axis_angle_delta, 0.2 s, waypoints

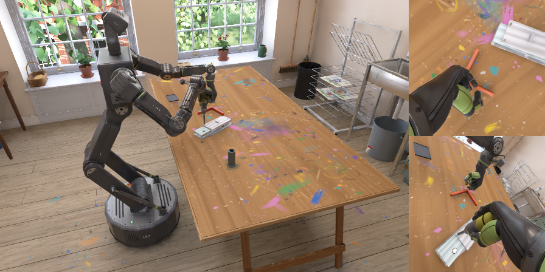R 472 -34 185, 0 2 -100, 64 77 1, 26, tips 16 28 123, 24 68 125, 6 69 125, -10 43 56, -22 42 51. L 548 198 83, -67 -14 -73, -74 23 63, 3, tips 18 -34 106, 18 -60 108, 7 -44 74, -10 -40 66, -21 -39 60. Base. Camera 92 -1551 980, 20 81 -55, 96 -26 -3

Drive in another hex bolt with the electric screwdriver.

right position: 0.0 -0.1 -0.5; rotation: -0.98 -0.06 -0.21 0.4; gripper: 1.1; thumb: 0.2 2.5 -0.9; index: -0.2 -1.3 -0.4; middle: 0.0 -1.4 -0.6; ring: 0.0 -0.1 -0.1; little: 0.0 0.0 0.0
left position: 0.1 0.0 0.0; rotation: 0.94 0.28 -0.17 0.1; gripper: 0.3; index: 0.0 0.0 0.0; middle: 0.0 0.0 -0.1; ring: 0.0 0.0 -0.1; little: 0.0 0.0 0.0
base: 0.0 0.0 0.0
